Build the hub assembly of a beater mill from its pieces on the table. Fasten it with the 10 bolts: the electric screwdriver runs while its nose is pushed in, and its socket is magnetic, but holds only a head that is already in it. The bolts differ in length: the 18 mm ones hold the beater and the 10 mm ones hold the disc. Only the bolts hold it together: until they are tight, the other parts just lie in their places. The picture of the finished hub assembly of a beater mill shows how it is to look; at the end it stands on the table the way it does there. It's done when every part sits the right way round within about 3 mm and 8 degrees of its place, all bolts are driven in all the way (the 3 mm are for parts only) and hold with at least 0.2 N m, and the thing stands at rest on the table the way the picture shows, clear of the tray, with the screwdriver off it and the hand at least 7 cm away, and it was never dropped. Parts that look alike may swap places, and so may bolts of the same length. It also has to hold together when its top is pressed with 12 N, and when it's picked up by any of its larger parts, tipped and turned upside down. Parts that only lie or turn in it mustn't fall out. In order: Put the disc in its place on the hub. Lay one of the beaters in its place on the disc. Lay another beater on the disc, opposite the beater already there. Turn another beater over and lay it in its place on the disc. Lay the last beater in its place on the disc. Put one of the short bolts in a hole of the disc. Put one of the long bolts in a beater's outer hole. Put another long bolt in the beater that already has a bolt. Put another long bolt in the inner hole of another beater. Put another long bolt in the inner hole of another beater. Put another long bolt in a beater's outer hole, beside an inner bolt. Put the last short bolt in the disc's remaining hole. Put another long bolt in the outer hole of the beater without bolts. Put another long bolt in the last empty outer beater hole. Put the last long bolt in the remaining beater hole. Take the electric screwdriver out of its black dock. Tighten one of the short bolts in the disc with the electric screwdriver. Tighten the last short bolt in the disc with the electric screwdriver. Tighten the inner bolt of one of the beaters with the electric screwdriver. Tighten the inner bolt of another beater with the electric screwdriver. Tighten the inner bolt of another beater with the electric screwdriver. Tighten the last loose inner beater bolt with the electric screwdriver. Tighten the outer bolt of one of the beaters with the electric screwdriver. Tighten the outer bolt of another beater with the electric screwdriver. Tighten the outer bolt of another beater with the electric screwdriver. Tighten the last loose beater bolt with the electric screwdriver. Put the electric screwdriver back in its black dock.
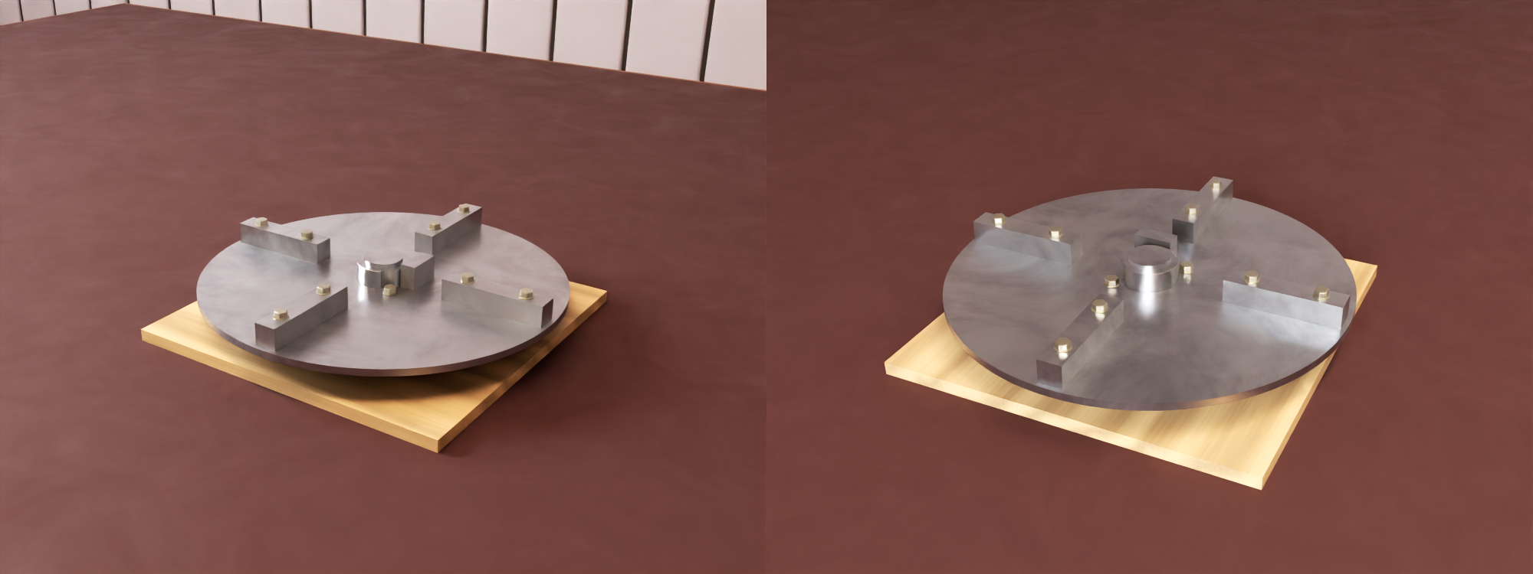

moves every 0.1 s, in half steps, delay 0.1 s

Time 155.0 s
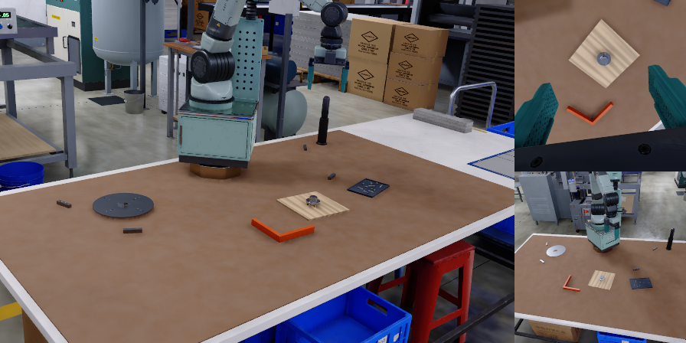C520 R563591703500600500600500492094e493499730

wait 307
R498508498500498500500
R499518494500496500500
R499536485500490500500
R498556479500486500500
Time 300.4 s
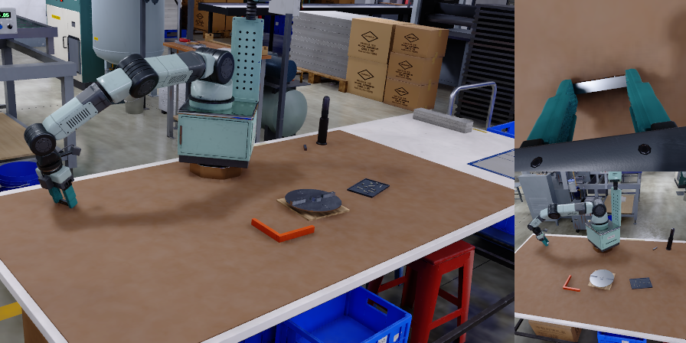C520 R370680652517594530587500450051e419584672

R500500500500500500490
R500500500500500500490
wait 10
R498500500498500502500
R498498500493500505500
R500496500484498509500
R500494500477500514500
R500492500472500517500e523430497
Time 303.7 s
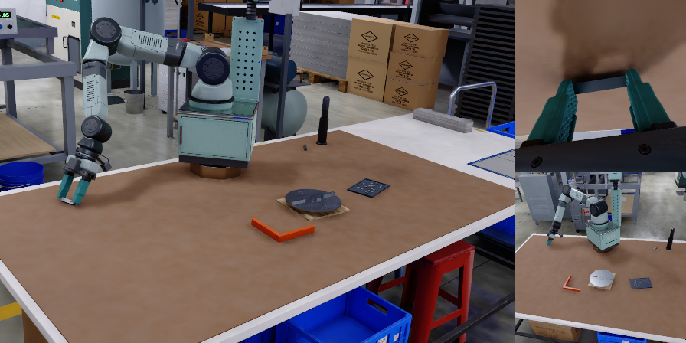C520 R370679654472583451587500450051e380568735

R502502500
hold
R500502500500500500500
hold
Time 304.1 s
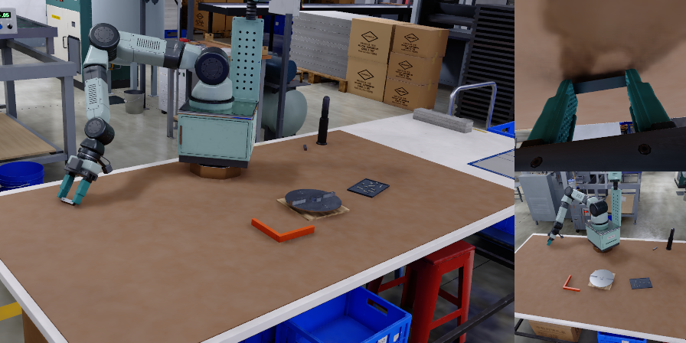C520 R370679654470580448587500450051e379571739

hold
hold
R500500500500500500514
R500500500500500500513
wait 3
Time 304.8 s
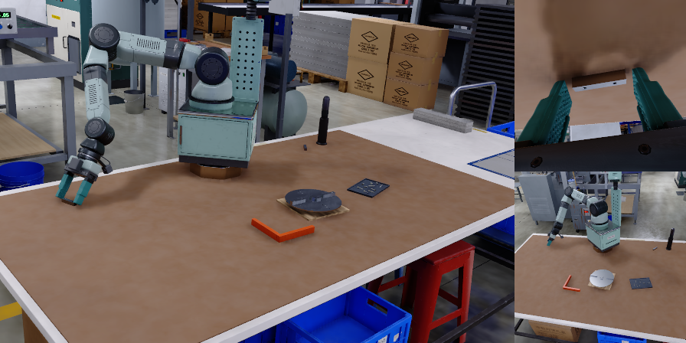C520 R370679654470580448587500450064e379571739

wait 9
R502502500505500497500
R502502500514500493500
R502502502523498486500
R500500502526498485500
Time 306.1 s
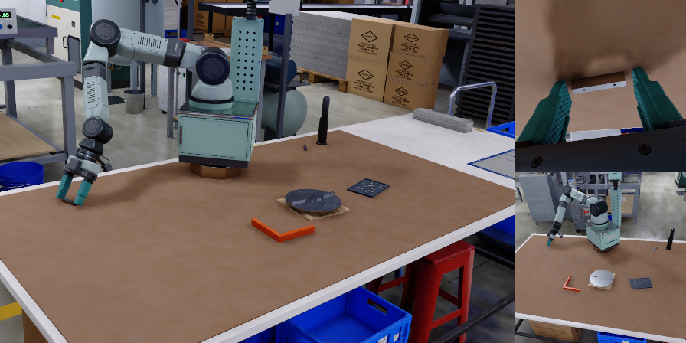C520 R371679654473584453587500451064e380568734

R500498500521500488500
R500498500518500489500e551452410
R504504503516500491500
R502502500514500493500
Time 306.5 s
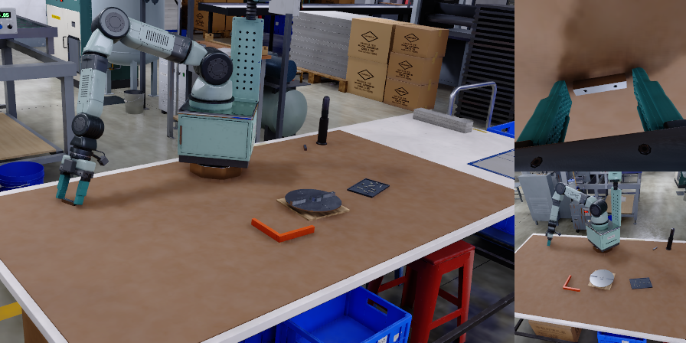C520 R371679655482593467587500451064e390554714

R500500500516500491500e619480347
R497496495516500491500e615502366
R498496498518500491500
R500500502518502491500
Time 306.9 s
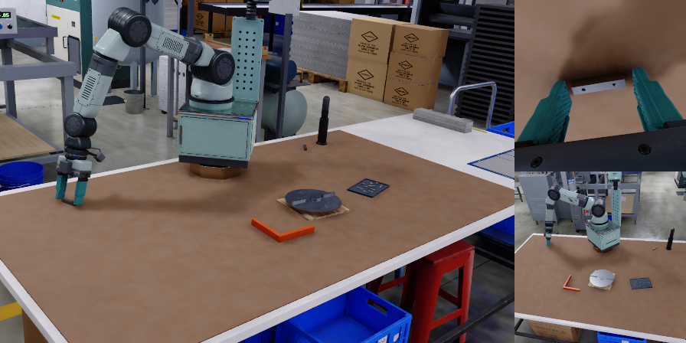C520 R371679654488597477587499451064e411551687

R499504504523500488500
R500506502527500485500
R502508502525500487500
R502508502516500491500
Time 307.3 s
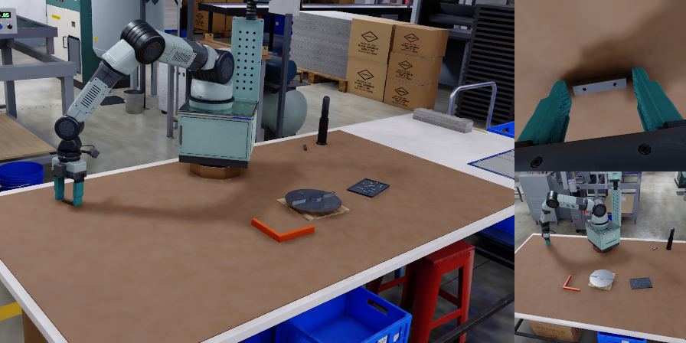C520 R371680654497600495587500451064e423559674

hold
hold
hold
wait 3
R500500500502500500500
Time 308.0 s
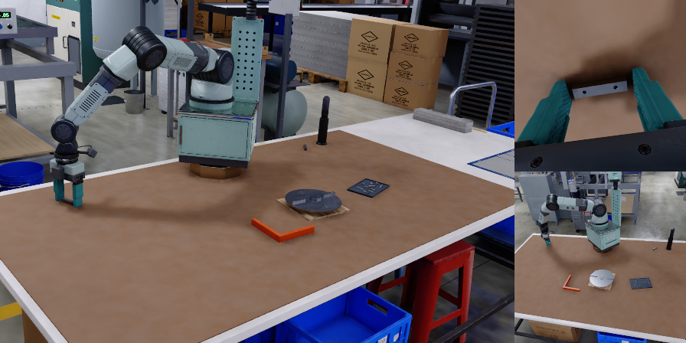C520 R371681655500600499587500451064e425563672

hold
R500500500500500500460
R500500500500500500460
R500500500500500500460
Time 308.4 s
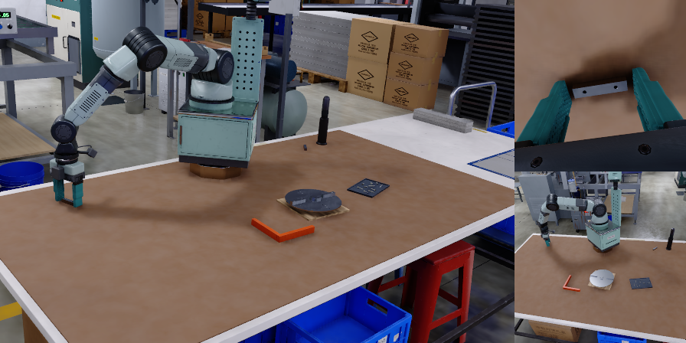C520 R371680655500600500587500451058e425564672

R500500500500500500460
R500500500500500500490
R500500500500500500490
R500500500500500500490
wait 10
R500498500
R500492500
R502482500500498500500
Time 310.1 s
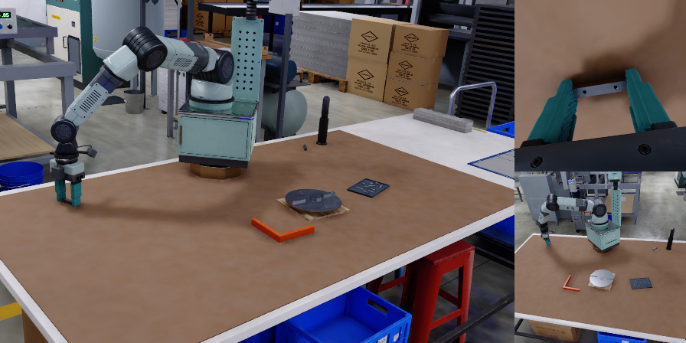C520 R371680655500600500587500451051e425563672

R507470495500496500500
R520460490500492500500
R540454484500484500500e540458494
R556452475500476500500
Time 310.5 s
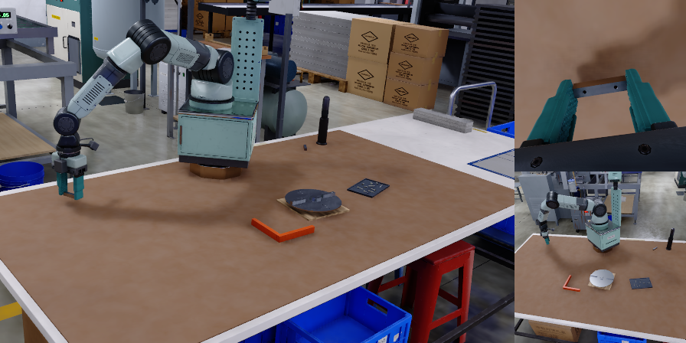C520 R374673653500600500589500455051e428558672

R572454466500470500500
R580464465500468500500
R589474465500464500500
R593484466502462498500
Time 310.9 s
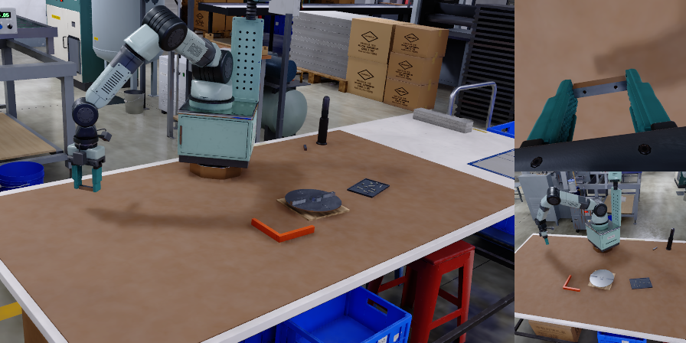C520 R390664646500600499597500477051e439548671

R594492468502464498500
R595498472500464500500e558482493
R599500473500462500500
R601500476500462500500
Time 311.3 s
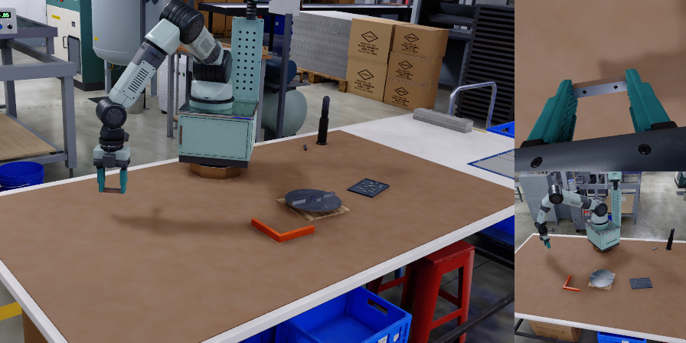C520 R410663640500600500600500505051e451542670

R598500479500462500500
R599502483500464500500
R603500484500464500500
R602500488500464500500e558488506
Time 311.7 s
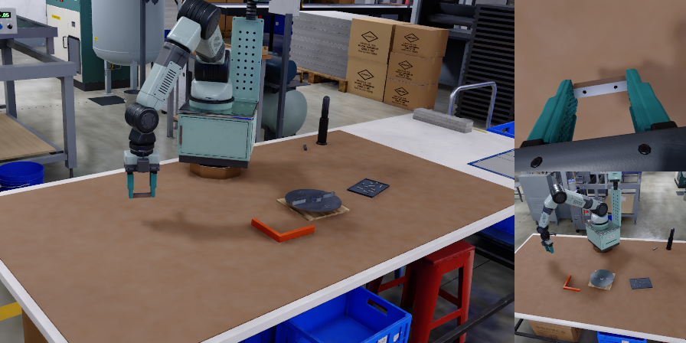C520 R432663636500600500595500532051e463539670

R602500492500462498500
R604500492500462498500
R601498496500464500500
R604498499500464500500
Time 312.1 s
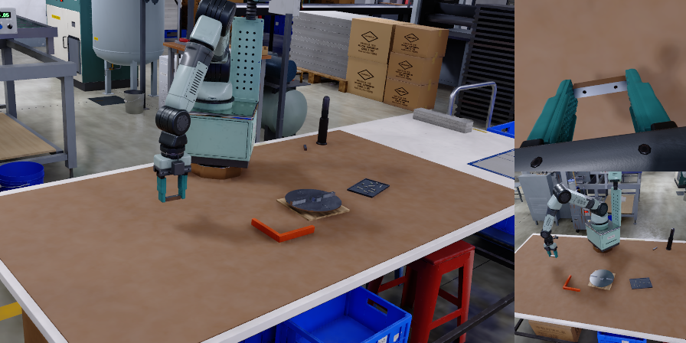C520 R454663634500600500582500557051e475536672

R604500501500464500500e563496513
R604500503500462500500
R603500507500462500500
R602500508500462500500
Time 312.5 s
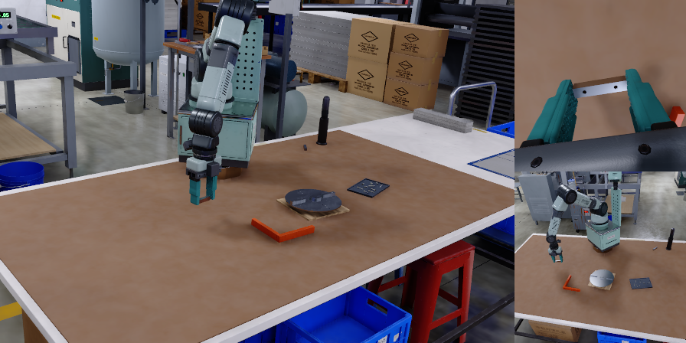C520 R476663634500600500563500578051e488535675

R600500512500464500500
R601498514500464500500
R598498518500464500500e556500524
R600500522500462500500
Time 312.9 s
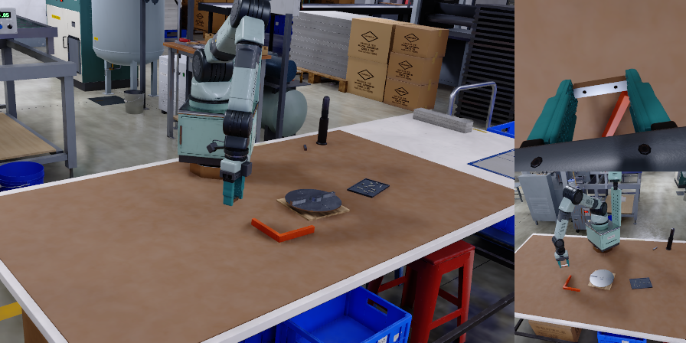C520 R498663637500600500539500592051e499534679

R599500524500462500500
R597500526500464500500
R600500530500462498500
R597500534500462500500
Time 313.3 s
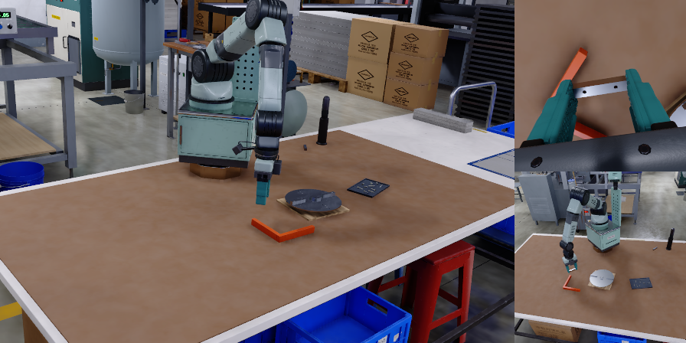C520 R520663643499600500512500599051e511535685

R593500535500462500500e552506535
R594500539500462500500
R590500541500464500500
R589504543500462500500
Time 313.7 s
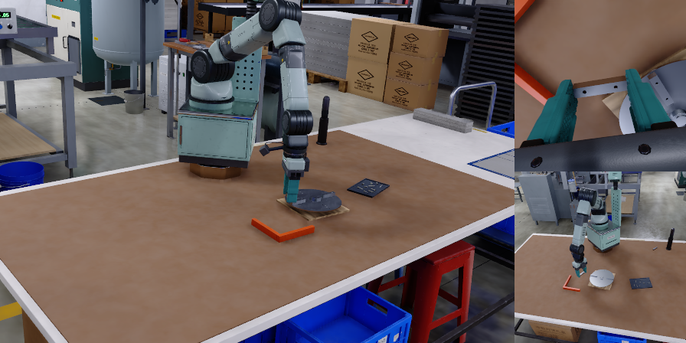C520 R540663651499600500484500599051e521536692

R587508544500462500500
R583514543500464498500
R577522542500466498500
R564526537500470500500
